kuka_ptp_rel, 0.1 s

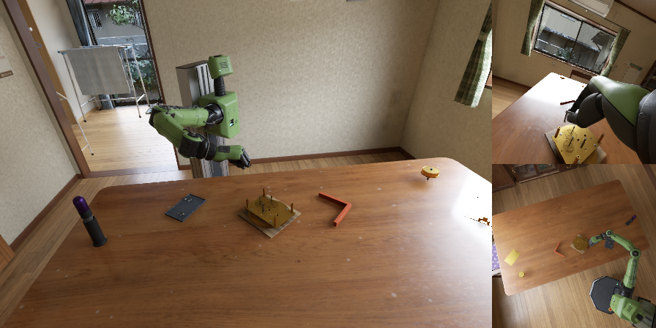R joints -14 113 71 59 114, 517 -453 941, 24 44 -86, 81 40 43, 0, tips 16 39 124, 16 56 125, 6 44 70, -10 41 62. Torso joints 420. Base. Camera 1007 -1127 1440, -50 70 -51, 83 55 -6

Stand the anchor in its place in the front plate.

PTP_REL {A1 0.02, A2 -0.40, A3 0.80, A4 -0.95, A5 -4.28}
GRIP(0.3)
